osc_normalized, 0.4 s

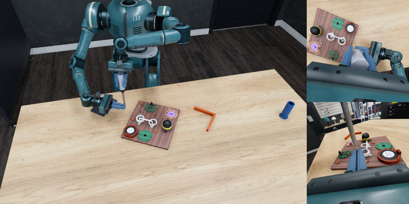R 520 51 96, 0 100 -10, 100 0 0, 2. L 530 60 269, 34 1 -94, 0 -100 -1, 28. Base. Camera 1374 360 1044, -69 -11 -72, -15 99 -1

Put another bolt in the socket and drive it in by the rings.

[0.000, 0.000, 0.000, 0.000, 0.000, 0.000, 1.00, 0.001, 0.001, -0.084, 0.000, 0.000, 0.000, 0.99, 0.000, 0.000, 0.000]
